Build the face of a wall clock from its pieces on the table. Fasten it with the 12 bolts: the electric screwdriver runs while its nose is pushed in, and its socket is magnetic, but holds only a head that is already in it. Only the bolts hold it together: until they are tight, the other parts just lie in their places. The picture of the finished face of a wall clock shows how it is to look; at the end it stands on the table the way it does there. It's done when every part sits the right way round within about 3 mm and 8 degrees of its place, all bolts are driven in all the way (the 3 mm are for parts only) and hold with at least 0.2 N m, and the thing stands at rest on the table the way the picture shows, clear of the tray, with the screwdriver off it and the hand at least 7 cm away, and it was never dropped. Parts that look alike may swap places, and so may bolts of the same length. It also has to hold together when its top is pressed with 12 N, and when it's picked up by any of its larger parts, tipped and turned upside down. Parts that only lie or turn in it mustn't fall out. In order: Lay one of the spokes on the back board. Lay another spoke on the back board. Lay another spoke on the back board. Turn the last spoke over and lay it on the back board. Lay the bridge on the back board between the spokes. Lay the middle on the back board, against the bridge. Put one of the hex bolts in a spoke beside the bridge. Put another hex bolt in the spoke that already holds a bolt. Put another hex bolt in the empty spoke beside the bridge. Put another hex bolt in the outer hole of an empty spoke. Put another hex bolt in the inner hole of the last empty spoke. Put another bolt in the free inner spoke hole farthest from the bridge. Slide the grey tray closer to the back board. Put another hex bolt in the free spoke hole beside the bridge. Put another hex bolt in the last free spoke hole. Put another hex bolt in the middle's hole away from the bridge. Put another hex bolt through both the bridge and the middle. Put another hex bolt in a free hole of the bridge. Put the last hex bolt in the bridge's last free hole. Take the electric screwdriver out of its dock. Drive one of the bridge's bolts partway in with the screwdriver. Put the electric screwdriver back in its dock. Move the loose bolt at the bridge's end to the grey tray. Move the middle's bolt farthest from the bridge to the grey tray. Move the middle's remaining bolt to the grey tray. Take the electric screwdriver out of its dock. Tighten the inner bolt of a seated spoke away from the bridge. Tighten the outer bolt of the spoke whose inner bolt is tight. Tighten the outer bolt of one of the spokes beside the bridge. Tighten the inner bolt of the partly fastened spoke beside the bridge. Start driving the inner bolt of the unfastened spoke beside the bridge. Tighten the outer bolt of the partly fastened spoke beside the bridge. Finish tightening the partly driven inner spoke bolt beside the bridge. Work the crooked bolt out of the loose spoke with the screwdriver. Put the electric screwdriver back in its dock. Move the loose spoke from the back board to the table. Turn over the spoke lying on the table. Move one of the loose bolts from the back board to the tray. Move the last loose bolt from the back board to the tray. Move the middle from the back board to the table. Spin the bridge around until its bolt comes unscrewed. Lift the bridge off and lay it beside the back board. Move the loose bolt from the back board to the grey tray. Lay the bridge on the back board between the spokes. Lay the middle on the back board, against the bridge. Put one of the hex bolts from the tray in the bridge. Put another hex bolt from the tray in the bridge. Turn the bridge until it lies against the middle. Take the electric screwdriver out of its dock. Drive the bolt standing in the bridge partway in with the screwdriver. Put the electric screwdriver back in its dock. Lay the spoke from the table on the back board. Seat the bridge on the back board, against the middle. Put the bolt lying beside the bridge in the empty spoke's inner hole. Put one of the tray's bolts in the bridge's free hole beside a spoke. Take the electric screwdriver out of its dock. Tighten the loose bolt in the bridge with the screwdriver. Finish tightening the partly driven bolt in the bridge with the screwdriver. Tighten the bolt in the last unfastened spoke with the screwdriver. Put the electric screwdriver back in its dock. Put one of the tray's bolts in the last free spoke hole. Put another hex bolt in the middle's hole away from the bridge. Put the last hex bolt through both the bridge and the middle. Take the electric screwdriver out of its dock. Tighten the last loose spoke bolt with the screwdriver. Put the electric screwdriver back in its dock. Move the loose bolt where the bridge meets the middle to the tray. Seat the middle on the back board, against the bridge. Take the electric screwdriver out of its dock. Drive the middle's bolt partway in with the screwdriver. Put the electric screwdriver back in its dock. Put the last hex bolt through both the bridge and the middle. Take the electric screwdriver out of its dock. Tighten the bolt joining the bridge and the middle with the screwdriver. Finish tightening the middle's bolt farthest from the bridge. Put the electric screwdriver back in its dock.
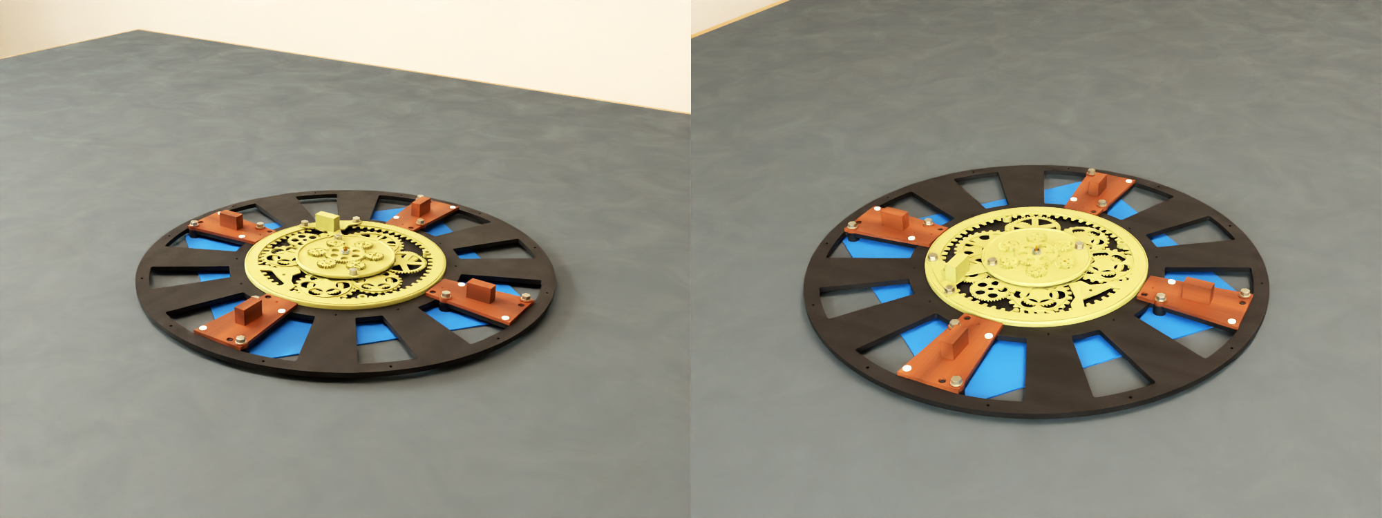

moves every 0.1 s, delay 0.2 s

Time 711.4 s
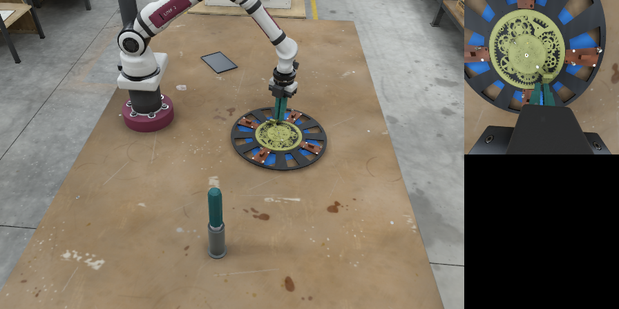C543 R541692500498600499418499558005

R500500500500500500508
hold
hold
hold
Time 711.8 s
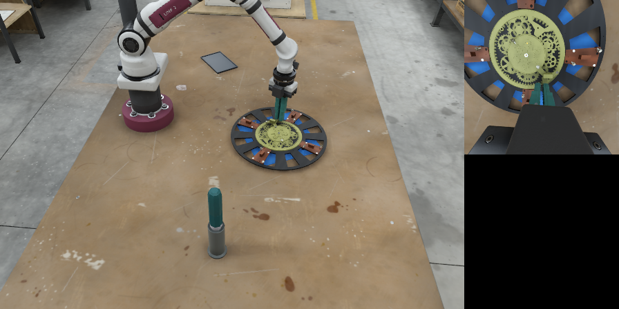C543 R541692500498600499418499558005

hold
hold
hold
hold
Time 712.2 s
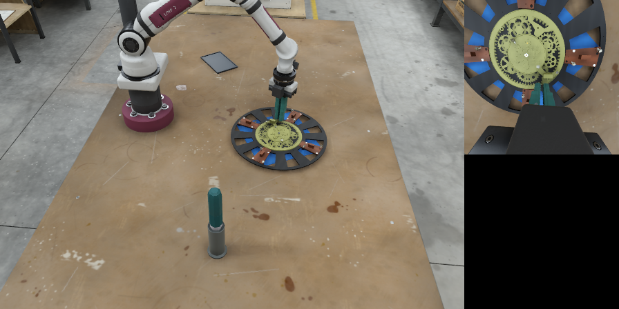C543 R541692500498600499418499558005

hold
hold
hold
hold
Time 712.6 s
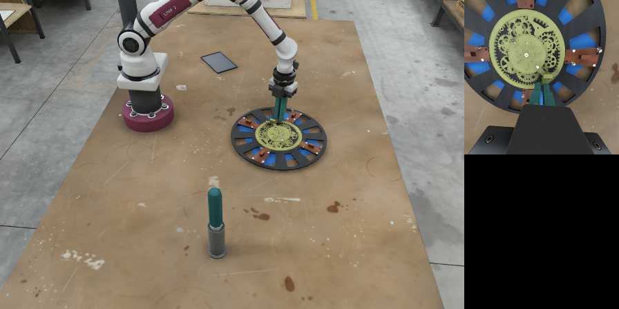C543 R541692500498600499418499558005

hold
hold
hold
hold
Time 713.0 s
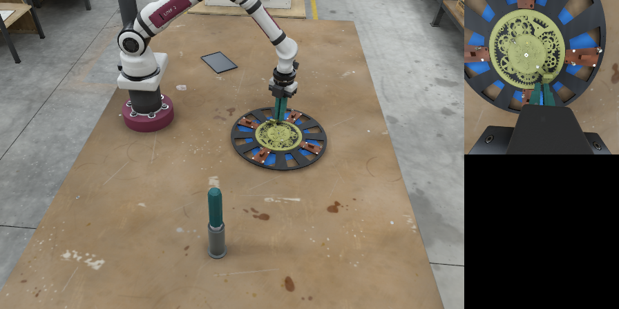C543 R541692500498600499418499558005

R500499500
R500498500
R500498500
R500498500
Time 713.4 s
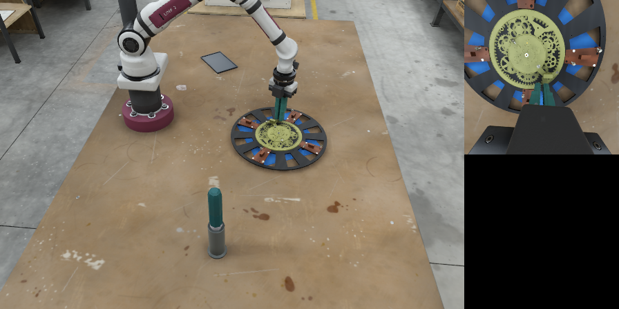C543 R541692500498600499418499558005

R500497500
R500497500
R500497500
R500497500
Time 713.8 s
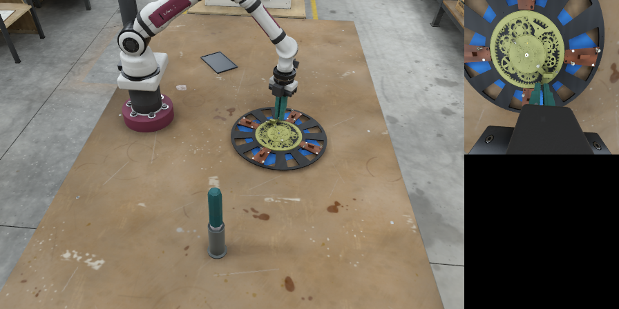C543 R541691500498600499418499558005

R500497500
R500497500
R500497500
R500497500
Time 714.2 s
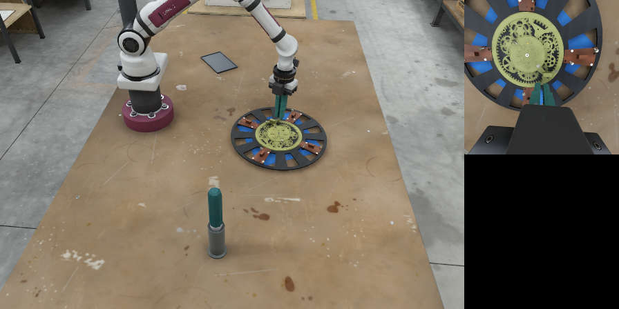C543 R541690500499600499418500558005

hold
hold
hold
hold
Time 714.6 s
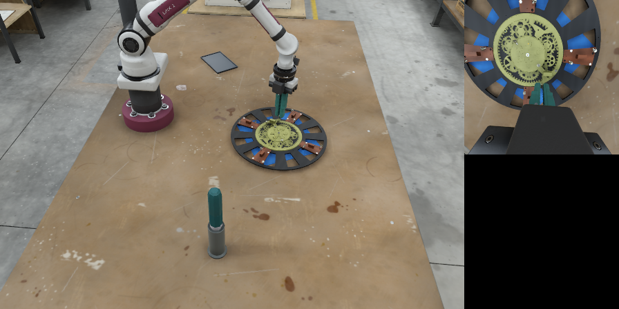C543 R541689500499600499418500558005

hold
hold
hold
hold
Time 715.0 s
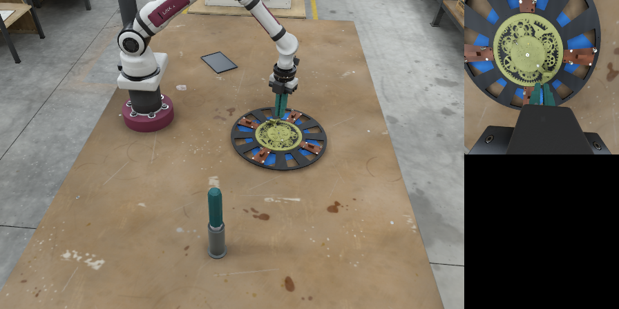C543 R541689500498600499418499558005

hold
hold
hold
hold
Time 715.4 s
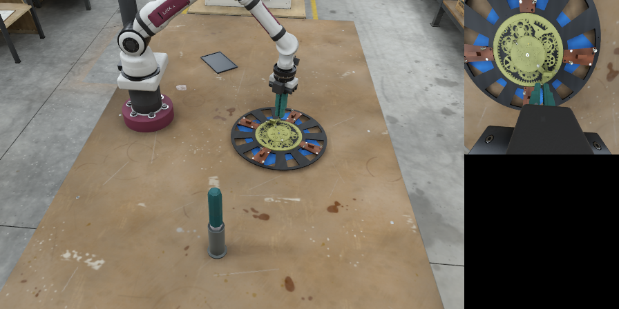C543 R541689500498600499418499558005

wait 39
R500499500
R500496500
R499491500499500500500
R499486500496497500500
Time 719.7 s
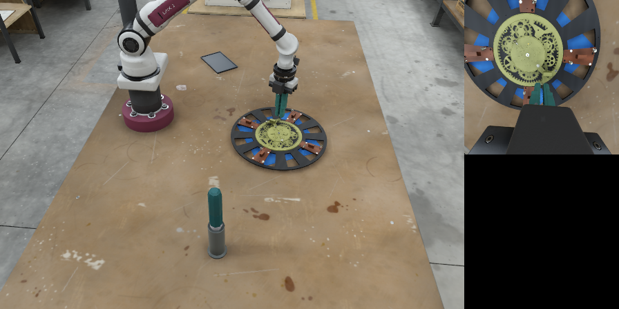C543 R541689500498600499418499558005

R498485500492493501500
R497489500486487503500
R496494500481481504500
R495497500477478506500
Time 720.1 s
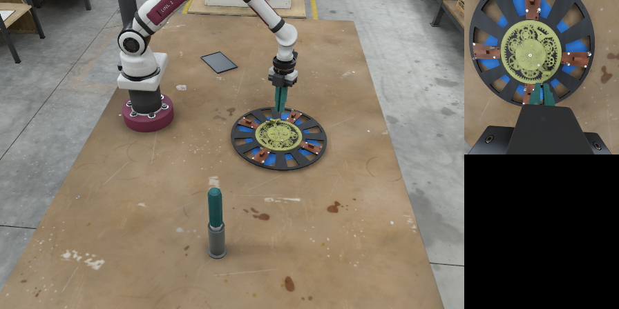C543 R541683500498600491415503552005

R494498501476477508500
R493498501476478509500
R494498501478481510500
R496498500483486508500
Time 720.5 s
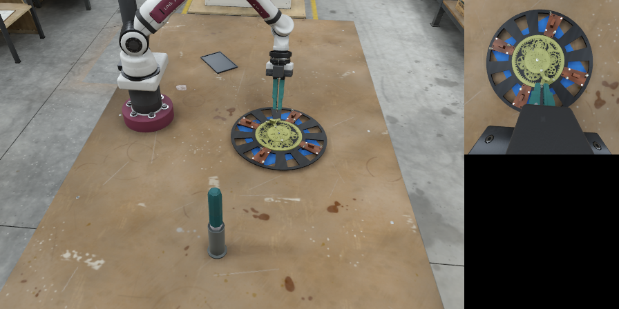C543 R538682500498591459402507520005

R497499500490492505500
R498499500495496503500
hold
R500500500500500500500
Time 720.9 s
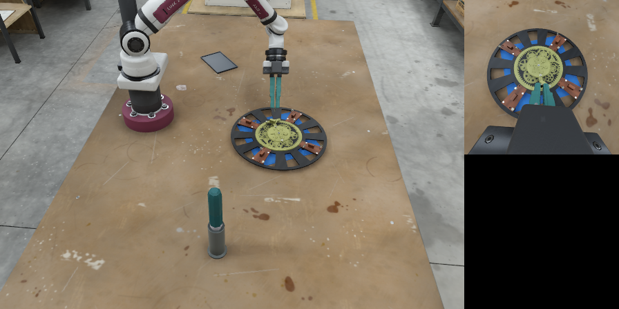C543 R537681501499581441400501502005

hold
hold
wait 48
R499501503501500501500
R495502510505499503500
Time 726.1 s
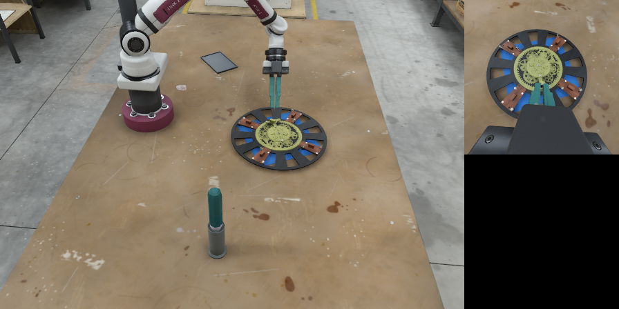C543 R537681501499580440400500501005

R490503520510498506500
R482505534517497511500
R477506546522495514500
R474506554526494515500
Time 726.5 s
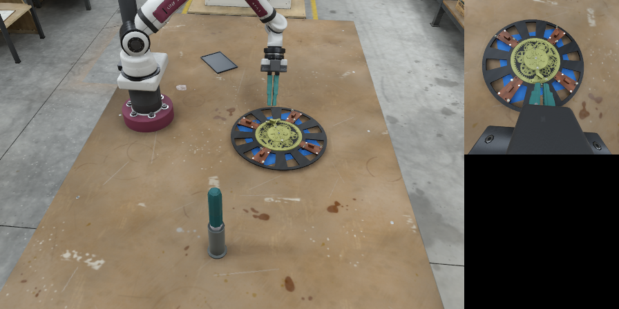C543 R534682506495585447400493499005

R473506558528494516500
R473505558529494515500
R473504557530493514500
R474503556530493513500
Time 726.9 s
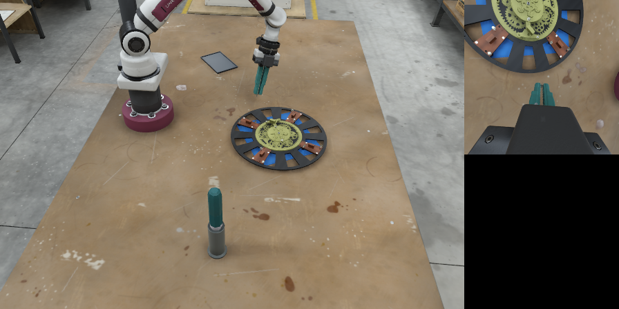C543 R523684528478595478405475484005

R474503556531494512500
R474501557531495511500
R474500557531495510500
R474499557531495509500
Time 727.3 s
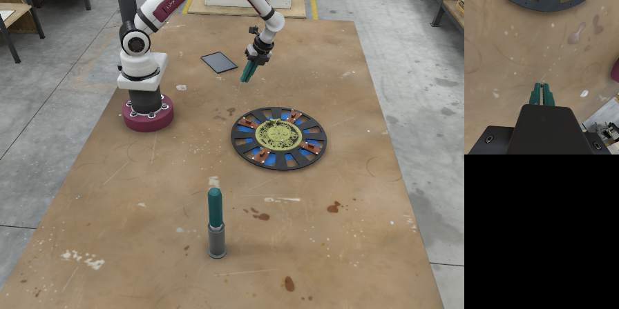C543 R512686550462591514412469463005

R474500557532495509500
R475500557532496508500
R476500556532497507500
R476500555532498506500
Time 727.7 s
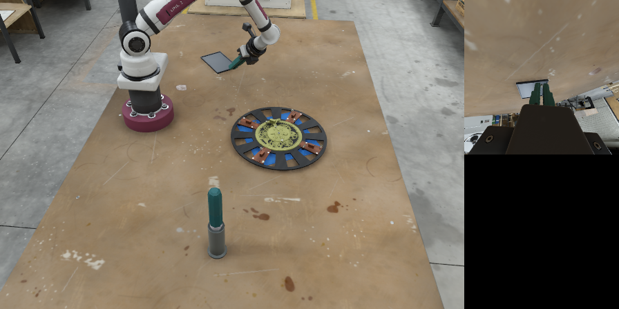C543 R502686571449575542419475446005

R478502549529500505500
R484508536522501504500
R491514522514501503500
R496518511507500501500
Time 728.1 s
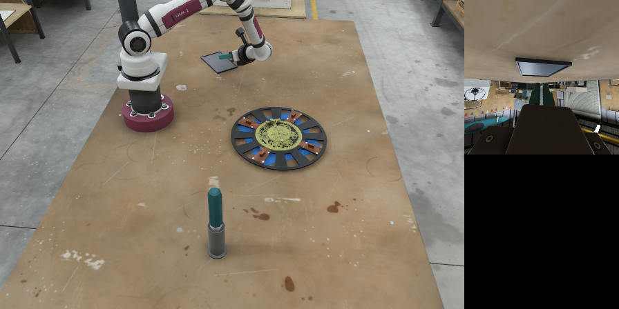C543 R491688595440544567423495436005

R498517504
R500511501
R500506500500501500500
hold
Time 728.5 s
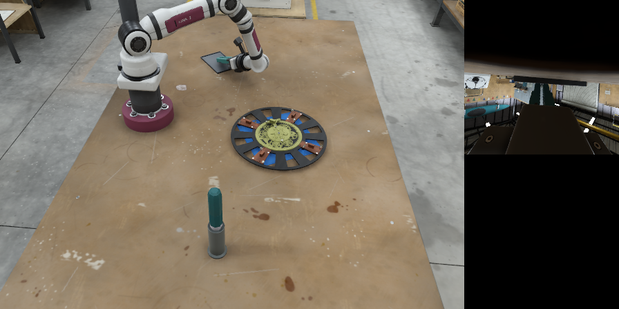C543 R489695599439536571424499435005

hold
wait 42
R500500500500500500514
R500500500500500500506
hold
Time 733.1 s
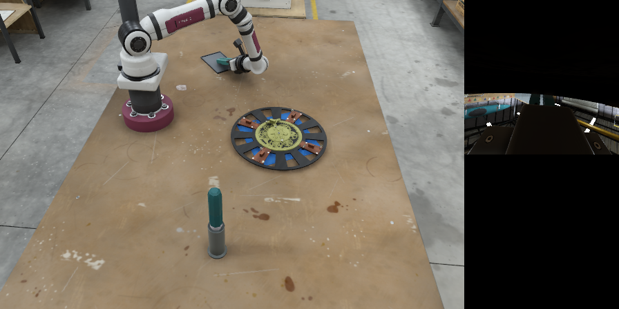C543 R489695599440536571423499436005

hold
hold
hold
R500499500
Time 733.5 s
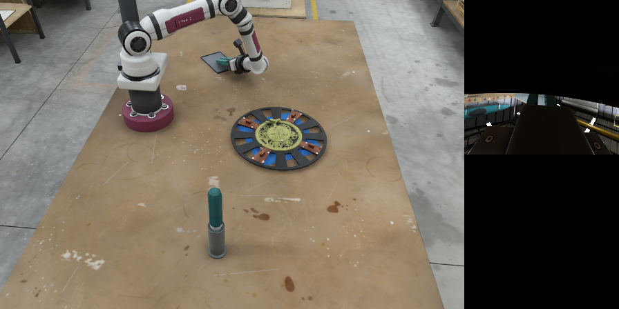C543 R489695599440536571423499436011

R500495500
R501489498500500499500
R503483494499500498500
R507483485497499496500
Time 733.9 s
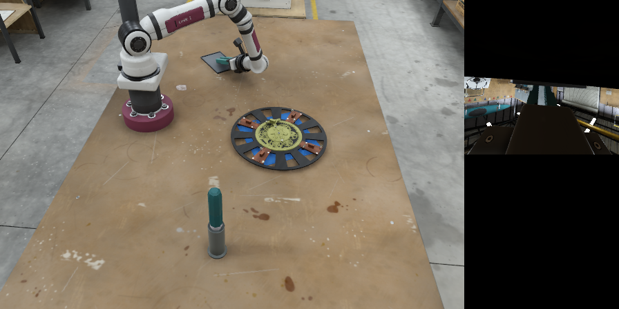C543 R489694599440536572423499436011

R512488471494498492500
R518494459491498489500
R521497452489497487500
R522499448488497486500
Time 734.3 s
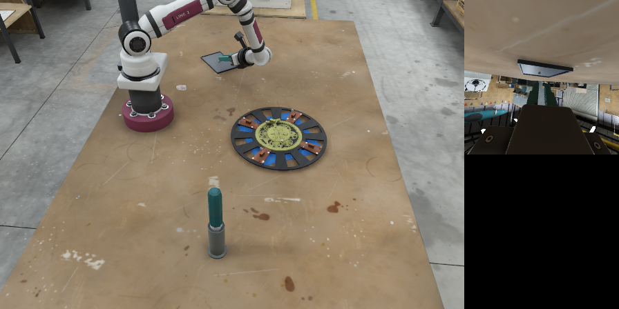C543 R493688590443545569424503435011

R523499446488497486500
R524499446488496486500
R524499446487495486500
R524499445486495486500
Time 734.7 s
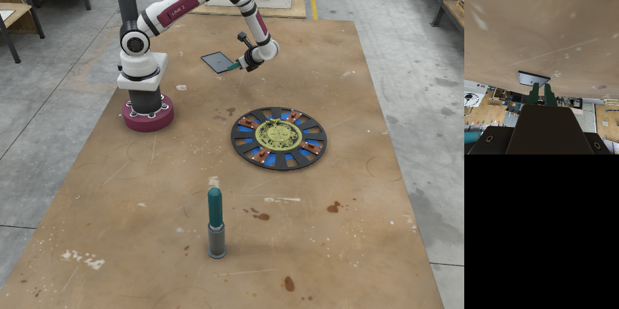C543 R501687571451563560426507433011

R525500444486496487500
R525501444487496487500
R525500444486495486500
R525499445486495486506
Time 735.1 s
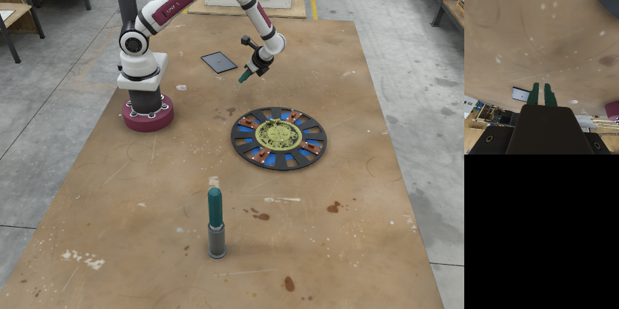C543 R513686546464583543432509427011

R525499444486495487500
R525498444485495487500
R526497445485495488500
R526495446485495488500
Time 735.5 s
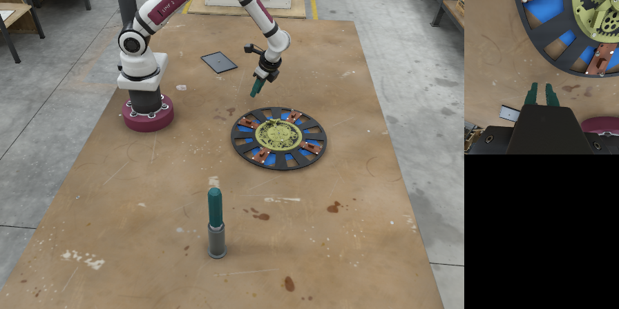C543 R524686523479594526439508421017

R526495446485495488500
R522496453487496489500
R516497465490497492500
R510498479493498495500
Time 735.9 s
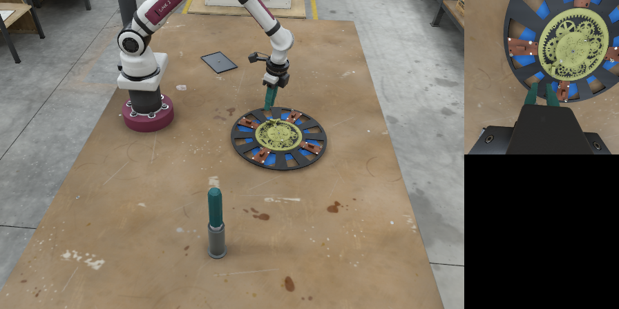C543 R534684501495600506445503416017

R505499490
hold
hold
hold
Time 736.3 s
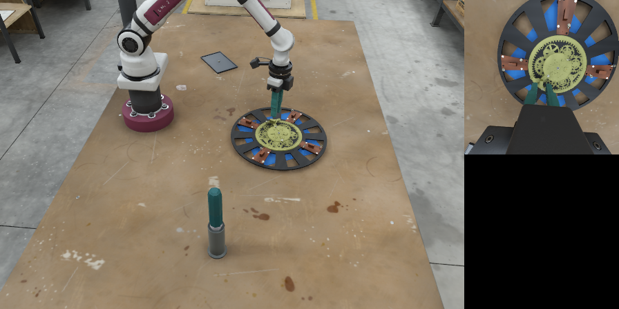C543 R538683494501600499447500415017

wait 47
R499502501501500499500
R498506501502500498497
R496511502503500498500
R495515503504500497500
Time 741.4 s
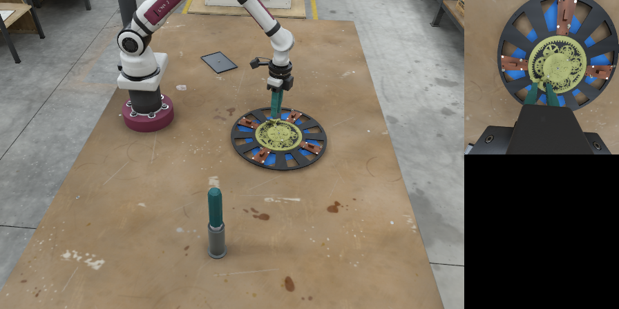C543 R538683494502600499447500415017

R497513502
R499508501
R499504500
R499502500500500499500
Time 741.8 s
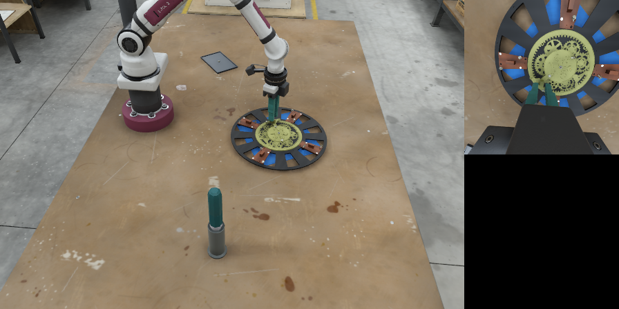C543 R536688495505600503447505415014

hold
hold
hold
hold
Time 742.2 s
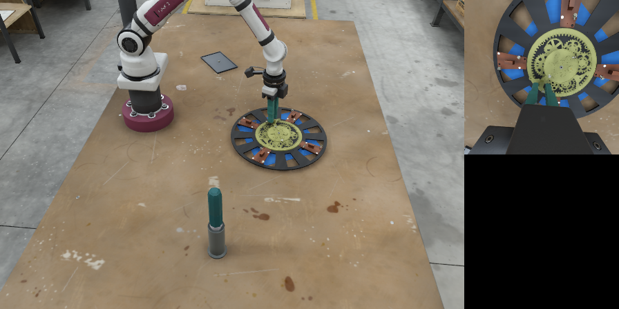C543 R536690495506600503448506415014

hold
hold
hold
R501500500501500500500
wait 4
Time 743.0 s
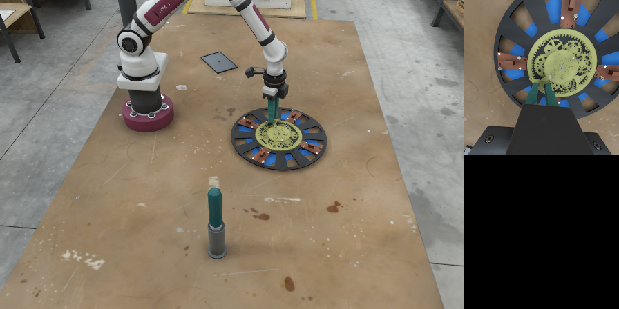C543 R536690495506600504448507415014

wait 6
R500501500
R500502500
R500503500
R500503500
R500504500
R500504500
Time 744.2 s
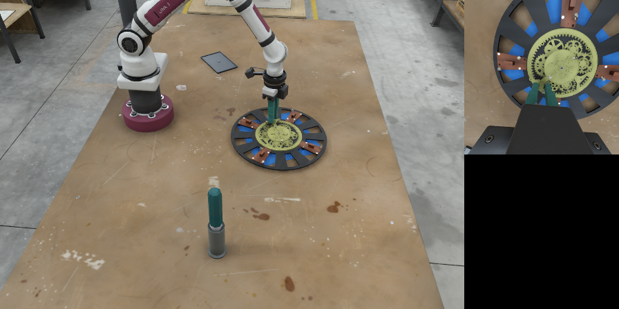C543 R536691495506600504448507415014

hold
hold
hold
hold
